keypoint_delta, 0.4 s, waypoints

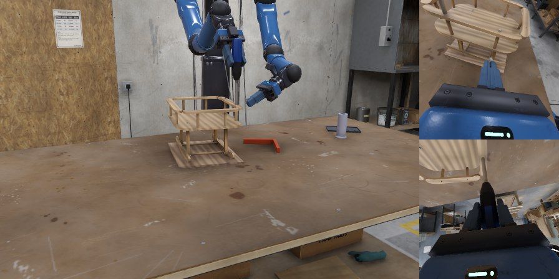R 93 66 1249, 25 78 -57, 92 0 39, 36. L 161 233 1412, -80 48 -34, -39 0 92, 2. Base. Camera 406, 0 26 96, 100 0 0

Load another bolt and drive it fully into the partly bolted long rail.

R501503499532501516465501487 L500501499502499497498499505 B500500500
